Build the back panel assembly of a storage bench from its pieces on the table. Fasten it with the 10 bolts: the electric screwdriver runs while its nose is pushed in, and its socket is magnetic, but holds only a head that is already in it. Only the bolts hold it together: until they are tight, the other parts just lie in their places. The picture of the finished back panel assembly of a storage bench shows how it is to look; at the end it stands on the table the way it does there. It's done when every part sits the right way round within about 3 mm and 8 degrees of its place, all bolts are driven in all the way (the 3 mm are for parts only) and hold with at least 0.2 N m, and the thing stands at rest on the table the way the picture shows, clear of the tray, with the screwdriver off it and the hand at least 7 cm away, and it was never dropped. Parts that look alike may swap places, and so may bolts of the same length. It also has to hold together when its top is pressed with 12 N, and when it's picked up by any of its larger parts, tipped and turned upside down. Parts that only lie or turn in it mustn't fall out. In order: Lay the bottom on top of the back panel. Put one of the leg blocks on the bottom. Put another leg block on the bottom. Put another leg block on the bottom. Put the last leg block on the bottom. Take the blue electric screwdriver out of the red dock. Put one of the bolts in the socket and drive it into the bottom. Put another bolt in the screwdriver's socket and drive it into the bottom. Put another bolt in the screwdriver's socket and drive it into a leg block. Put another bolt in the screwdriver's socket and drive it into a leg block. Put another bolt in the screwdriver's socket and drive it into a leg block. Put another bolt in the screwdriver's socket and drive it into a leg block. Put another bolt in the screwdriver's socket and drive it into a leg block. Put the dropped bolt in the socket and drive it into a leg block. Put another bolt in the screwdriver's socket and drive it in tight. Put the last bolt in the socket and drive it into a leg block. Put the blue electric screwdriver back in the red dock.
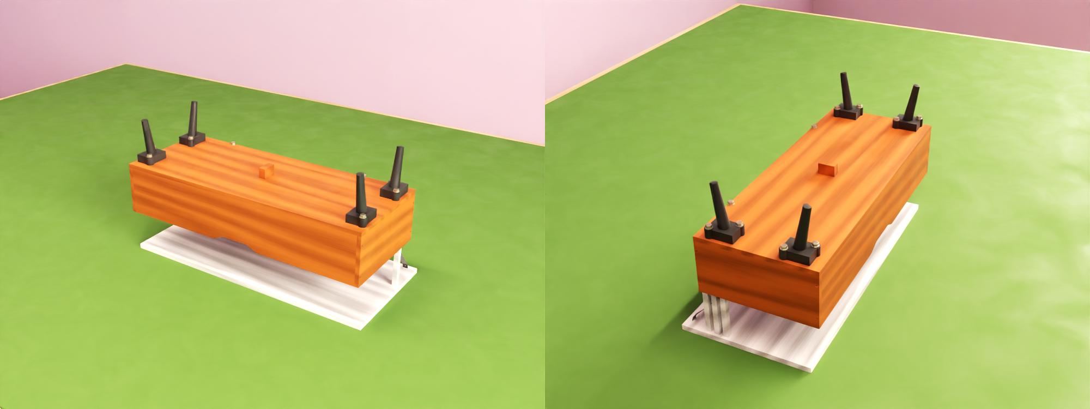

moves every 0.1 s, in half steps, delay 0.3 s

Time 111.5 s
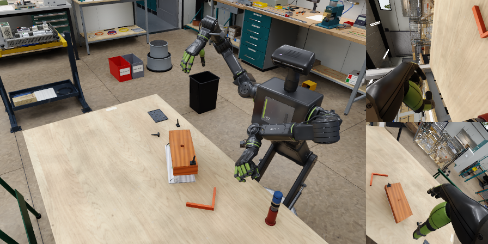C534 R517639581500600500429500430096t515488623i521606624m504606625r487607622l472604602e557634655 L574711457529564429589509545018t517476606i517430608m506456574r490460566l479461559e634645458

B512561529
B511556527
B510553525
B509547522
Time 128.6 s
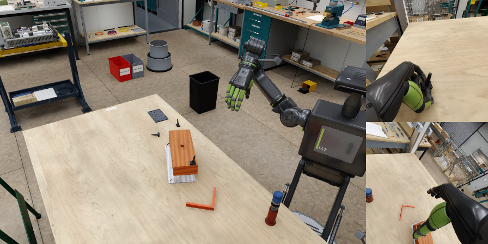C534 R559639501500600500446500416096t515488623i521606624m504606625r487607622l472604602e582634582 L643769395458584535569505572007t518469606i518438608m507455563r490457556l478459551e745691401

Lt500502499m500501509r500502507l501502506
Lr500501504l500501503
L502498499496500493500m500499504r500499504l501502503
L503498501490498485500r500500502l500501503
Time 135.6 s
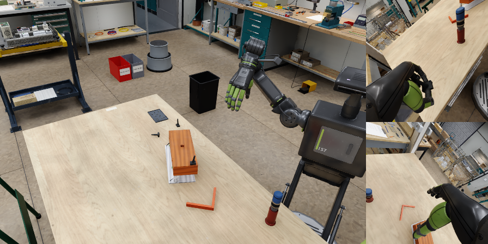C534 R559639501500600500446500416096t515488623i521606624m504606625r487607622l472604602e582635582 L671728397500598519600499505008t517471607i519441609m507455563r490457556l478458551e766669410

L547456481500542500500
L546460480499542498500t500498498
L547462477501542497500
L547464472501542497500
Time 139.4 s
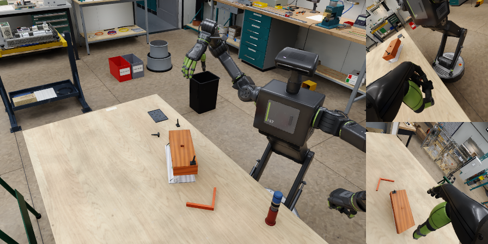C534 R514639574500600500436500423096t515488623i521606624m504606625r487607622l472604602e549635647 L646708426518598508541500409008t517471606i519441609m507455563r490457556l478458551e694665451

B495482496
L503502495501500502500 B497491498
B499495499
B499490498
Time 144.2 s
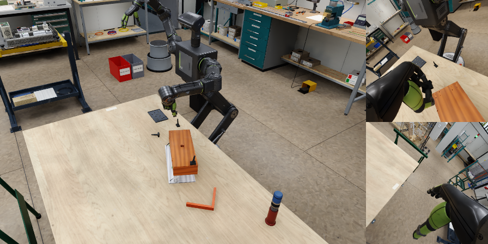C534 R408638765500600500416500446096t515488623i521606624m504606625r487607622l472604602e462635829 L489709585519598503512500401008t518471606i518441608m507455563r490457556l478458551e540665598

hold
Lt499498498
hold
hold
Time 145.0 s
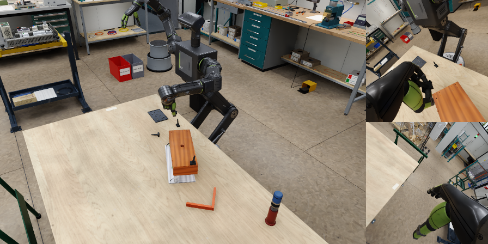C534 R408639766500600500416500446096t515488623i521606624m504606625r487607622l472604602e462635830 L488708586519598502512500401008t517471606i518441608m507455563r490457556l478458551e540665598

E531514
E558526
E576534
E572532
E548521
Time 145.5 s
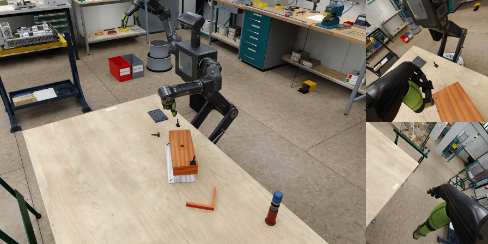C534 R408639766500600500416500446096t515488623i521606624m504606625r487607622l472604602e462635830 L488708586519598502512500401008t517471606i518441608m507455563r490457556l478458551e540665598

hold
hold
hold
hold
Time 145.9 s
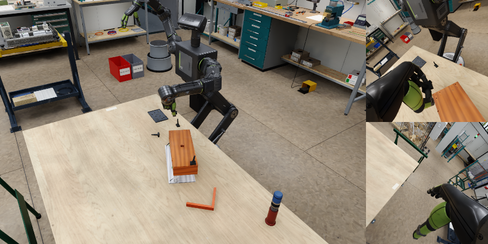C534 R408639766500600500416500446096t515488623i521606624m504606625r487607622l472604602e462635830 L488708586519598503512500401008t517471606i518441608m507455563r490457556l478458551e540665598

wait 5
Lt499498498
hold
hold
hold
hold
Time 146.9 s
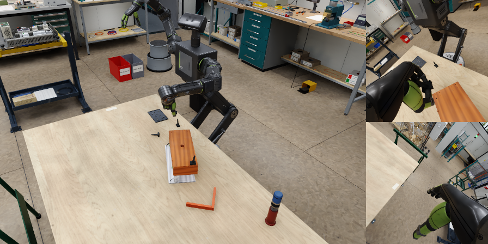C534 R408639766500600500416500446096t515488623i521606624m504606625r487607622l472604602e462635830 L488708586519598503512500401008t517471606i518441608m507455563r490457556l478458551e540665598

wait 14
Lt499497498
hold
hold
hold
hold
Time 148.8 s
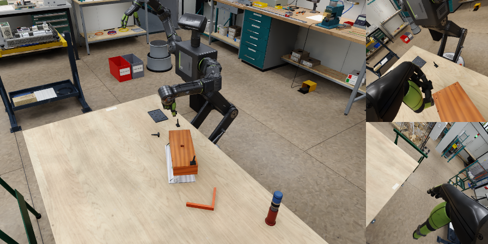C534 R408639766500600500416500446096t515488623i521606624m504606625r487607622l472604602e462635830 L488708586519598502512500401008t517472606i518441608m507455563r490457556l478458551e540665598

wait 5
L501502502
L500520503
L498544504
L496568505
L492586506
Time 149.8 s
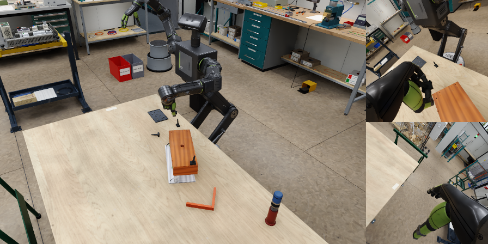C534 R408639766500600500416500446096t515488623i521606624m504606625r487607622l472604602e462635830 L488709586519598502512500401008t516471606i518441608m507455563r490457556l478458551e540665598

L494584505e493526497
L496576505
L498556504
L501536502
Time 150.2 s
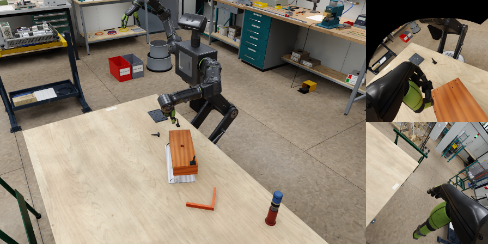C534 R408639766500600500416500446096t515488623i521606624m504606625r487607622l472604602e462635830 L487723587519598503512500401008t516471606i518441608m507455563r490457556l478458551e540671597

L502516499
L502504499498500501500
hold
L501496502
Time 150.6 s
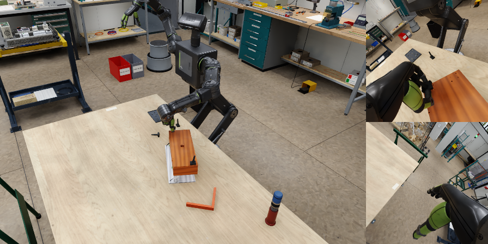C534 R408639766500600500416500446096t515488623i521606624m504606625r487607622l472604602e462635830 L487736587519598503512500401008t516471606i518441608m507455563r490457556l478458551e538676597

hold
hold
hold
hold
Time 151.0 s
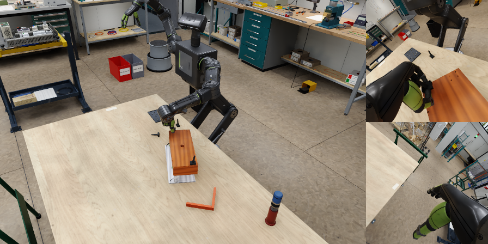C534 R408639766500600500416500446096t515488623i521606624m504606625r487607622l472604602e462635830 L487737587519598502512500401008t516471606i518441608m507455563r490457556l478458551e539676597

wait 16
L501500502502498499500
L501506502501494494500
L501512502500490493500
L501516502501492494500
L501512502500496497500
L501504502
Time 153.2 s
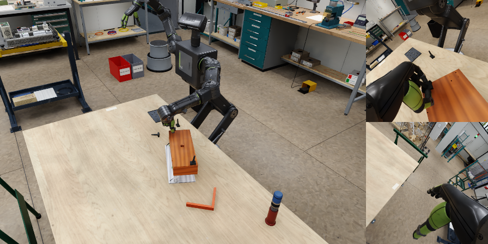C534 R408639766500600500416500446096t515488623i521606624m504606625r487607622l472604602e462635830 L487738587520598503514500401008t516471606i518441608m507455563r490457556l478458551e538676597

Lt500499499i501504498
Lt500499500i500501500
Lt500503500i500496500m500500501r500500501
Lt499506501i499493500
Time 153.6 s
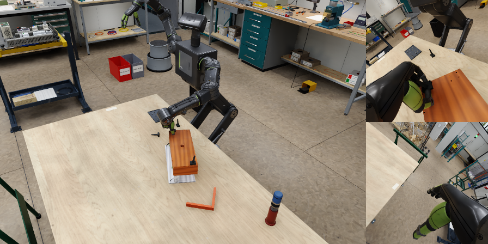C534 R408639766500600500416500446096t515488623i521606624m504606625r487607622l472604602e462635830 L487740588523597504518500402008t516471606i518441608m507455563r490457556l478458551e537677597

Lt500509501i499488500m500501504r500500502l500500502
Lt501503500i499492500m500501507r500502506l500501504
Lm500502507r501503507l500501504
Lm500500506r501502507l500501504
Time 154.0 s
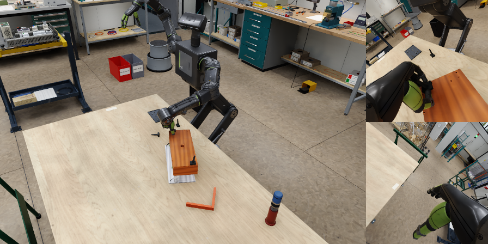C534 R408639766500600500416500446096t515488623i521606624m504606625r487607622l472604602e462635830 L487740588523597504518500402012t516474606i518438608m507455563r490457557l478458551e537677597

Lm500500504l500501504
Ll500501503
Ll501501503
Lm499500501
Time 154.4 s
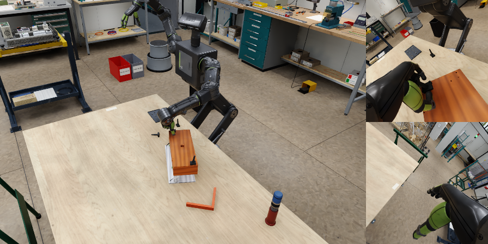C534 R408639766500600500416500446096t515488623i521606624m504606625r487607622l472604602e462635830 L487740588523597504518500402018t517477606i517430608m507457571r490460564l478459555e538677597

Lr500500501
Lm500500501
hold
hold
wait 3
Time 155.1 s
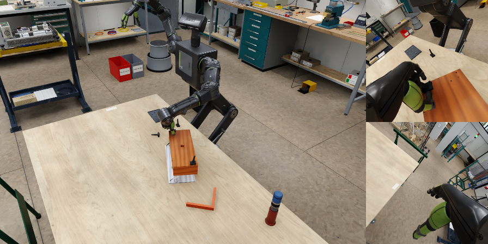C534 R408639766500600500416500446096t515488623i521606624m504606625r487607622l472604602e462635830 L487740588523597504518500402018t517477606i517430608m506457574r491460566l479460560e538677597

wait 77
L500492500
L502474499
L503456500
L502448503e506474501
L498446497500498500500t499504500i499496500
L488446479500490500500
L478454466500480500500
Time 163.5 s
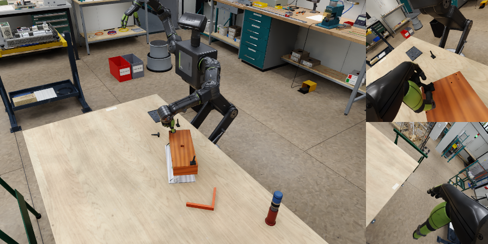C534 R408639766500600500416500446096t515488623i521606624m504606625r487607622l472604602e462635830 L487735587523597504518500402018t517477606i517430608m506457574r491460566l479460560e538676597

L472468468500466500500
L471482477500454500500
L473492487500448500500
L479498495500446500500e532496497
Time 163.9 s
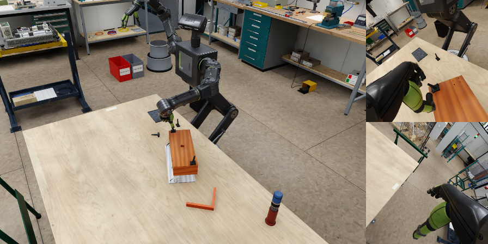C534 R408639766500600500416500446096t515488623i521606624m504606625r487607622l472604602e462635829 L484724583522597506526500403024t516481606i516426608m506457574r491460566l479460560e535672598

L482500499500446500500
L481502501500444500500
L482506506498444501500
L483508507498446501500
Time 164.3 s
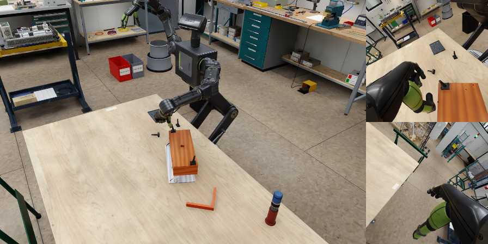C534 R408639766500600500416500446096t515488623i521606624m504606625r487607622l472604602e462635829 L478722580519597514560500420024t516481606i516426608m506457574r491460566l479460560e538671597

L485508511500446503500e556496502
L485510513498446501500
L485512513496446501500
L485514513491446501500
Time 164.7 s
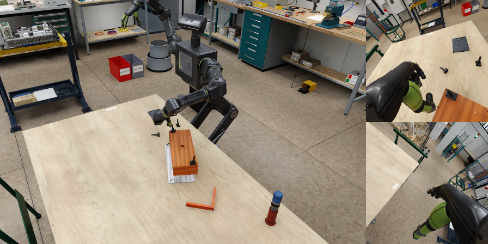C534 R408639766500600500416500446096t515488623i521606624m504606625r487607622l472604602e462635829 L473724581513597520587499451024t516481606i516426608m506457574r491460566l479460560e549672597

L489516515486448501500
L489516518482448499500
L487516519480448497500
L487514519481450494500
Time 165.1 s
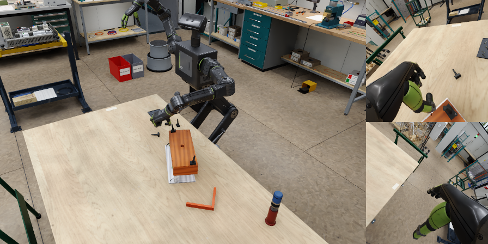C534 R408639766500600500416500446096t515488623i521606624m504606625r487607622l472604602e462635830 L469727584504598520600498491024t516481606i516426608m506457574r491460566l479460560e560671598

L487516519479452491500
L487516519476452488500
L488516521475452486500
L488518521475452483500
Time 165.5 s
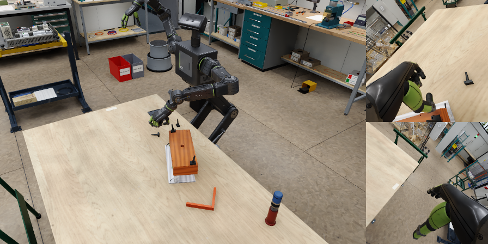C534 R408639766500600500416500446096t515488623i521606624m504606625r487607622l472604602e462635830 L467732588503600504594496534024t516481606i516426608m506457574r491460566l479460560e562668599

L486518522479454481500
L488520524479456478500
L490520524480456472500
L493522525482456471500
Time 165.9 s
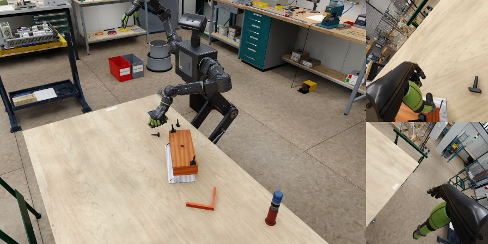C534 R408639766500600500416500446096t515488623i521606624m504606625r487607622l472604602e462635830 L465735591513599490578495562024t516481606i516426608m506457574r491460566l479460560e551665598

L494522526483458470500
L496524528487460468500
L494526529491462467500
L496528532493462466500e402526549
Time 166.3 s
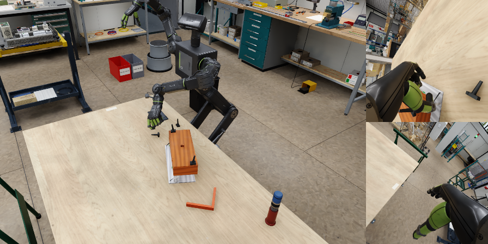C534 R408639766500600500416500446096t515488623i521606624m504606625r487607622l472604602e462635830 L463740596536592484552494585024t516481606i516426608m506457574r490460566l479460560e526663601

L499530536494464467500
L501534539495468469500e424542552
L506538543498474474500
L510532537500482483500
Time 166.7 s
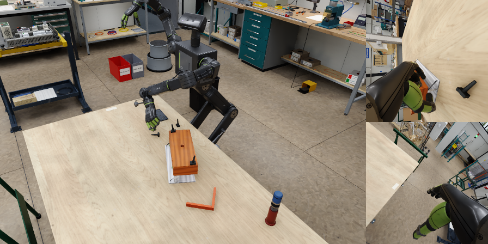C534 R407639766500600500416500446096t515488623i521606624m504606625r487607622l472604602e462635830 L463745603561578492523493597024t516481606i516426608m506457574r491460566l479460560e503668610

L512528526500490490500
L508524514
L504512505
hold
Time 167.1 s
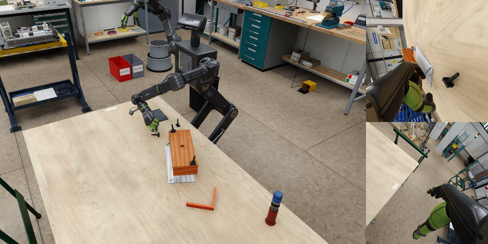C534 R407639766500600500416500446096t515488623i521606624m504606625r487607622l472604602e462635830 L464752613576565504501493600024t516481606i516426608m506457574r490460566l479460560e490677619

hold
hold
hold
hold
L503498500
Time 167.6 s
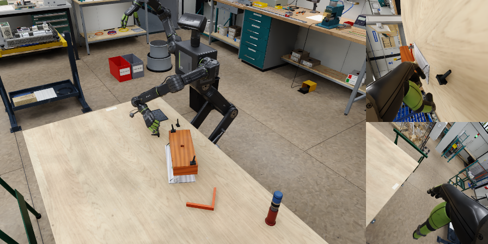C534 R407639766500600500416500446096t515488623i521606624m504606625r487607622l472604602e462635830 L464756615577563505500493600024t516481606i516426608m506457574r491460566l479460560e489680620

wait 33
L503506498
L502522496
L503536498500502500500
L504540499
L504536499501502502500
L504530499
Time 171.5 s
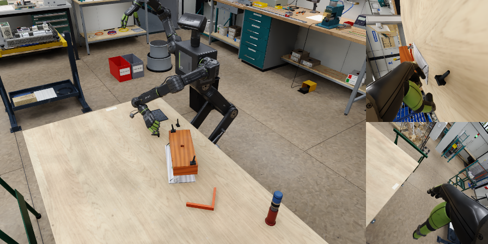C534 R407639766500600500416500446096t515488623i521606624m504606625r487607622l472604602e462635830 L465758614577564505500493600024t516481606i516426608m506457574r491460566l479460560e489682621

L503520500
hold
L502500499
Lt501496500i501505500
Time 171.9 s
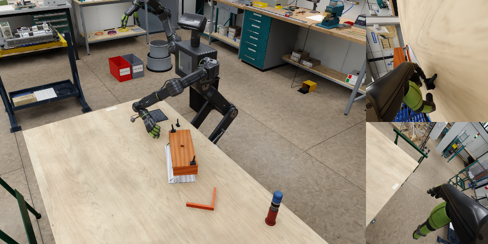C534 R407639766500600500416500446096t515488623i521606624m504606625r487607622l472604602e462635830 L465766614577564504501492600024t516481606i516426608m506457574r491460566l479460560e488687622

hold
Li501505500
Lt500498500i500505500
Lt500497500i500505500
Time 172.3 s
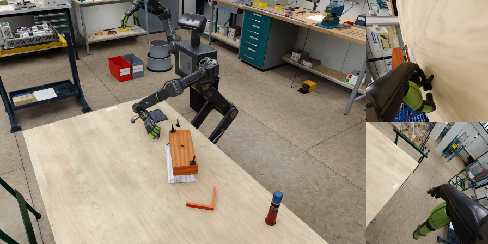C534 R407639766500600500416500446096t515488623i521606624m504606625r487607622l472604602e462635830 L465767614577564504501492600020t517478606i517429608m506457574r491460566l479460560e488688622

Lt500497500i500505500
Lt501497500i501505500
Lt500500499i500502499
Lt500498499i501503498m500500498r500500498l500500499
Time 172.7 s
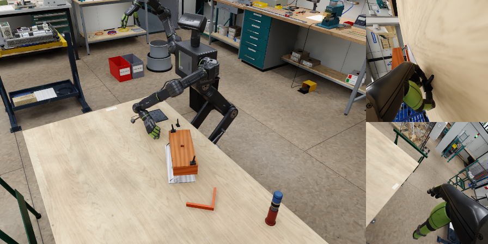C534 R407639766500600500416500446096t515488623i521606624m504606625r487607622l472604602e462635830 L465767614577564504501492600015t517475607i517434608m506457574r491460566l479460560e488688622

Lt500495498i501505497m500500497r500500497l500500497
Lm500500497
Lt500494498i501507498m500500497r500500497
Lm500500497r500500497l500500498
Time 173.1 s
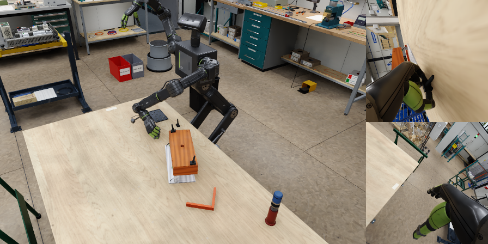C534 R407639766500600500416500446096t515488623i521606624m504606625r487607622l472604602e462635830 L465767614577564504501492600014t517475606i518436608m507457573r491460565l479460559e488688622

Lm500500497l500500498
Li501508497m500500497r500500497l500500498
Lm500500497l500499498
Lm500500497r499500497l500499498
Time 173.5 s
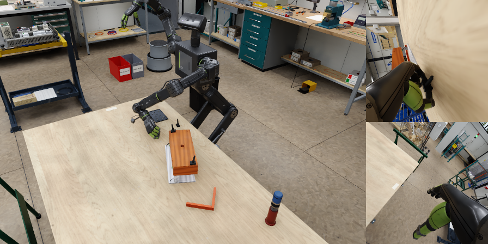C534 R407639766500600500416500446096t515488623i521606624m504606625r487607622l472604602e462635830 L465767614577564504501492600013t517474607i518435608m507457569r491460562l479460556e488688622

Lt500494497m500500497l500499498
Lm500500497r500499498l500499498
L503496500501500504500m500499498l500499498
L504492499499500513500e509478486
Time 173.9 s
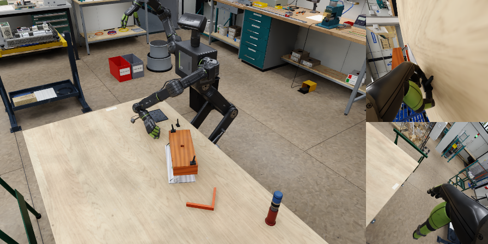C534 R407639766500600500416500446096t515488623i521606624m504606625r487607622l472604602e462635830 L465767614577564504501492600012t517474607i517435608m507457566r490460559l479459553e488688622

L503490498500500524500m500499499r500499499
L505490496501500536500
L504492499501500546500r499499499
L506496501501500549500r499499499
